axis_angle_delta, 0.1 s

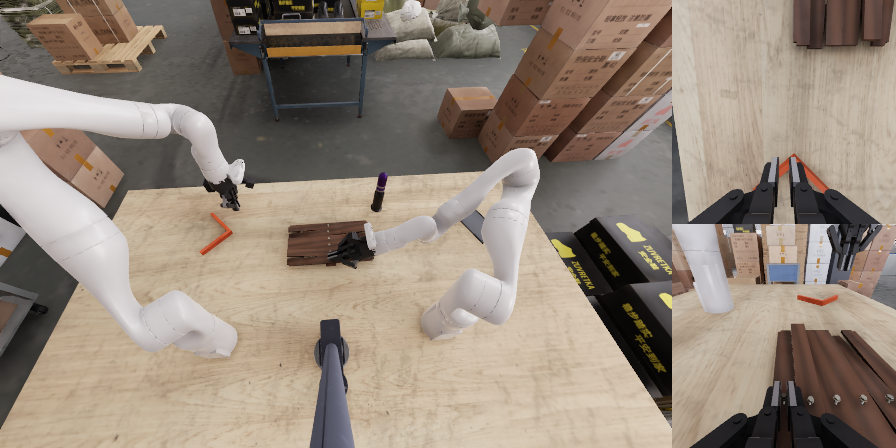R 298 -30 46, -1 90 -43, 100 0 0, 6. L 470 304 151, 0 0 -100, -100 0 0, 11. Camera -89 -5 814, 56 -4 -83, -7 -100 0

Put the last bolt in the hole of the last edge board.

right position: 0.0 0.0 0.0; gripper: 2.0
left position: 0.0 0.0 0.0
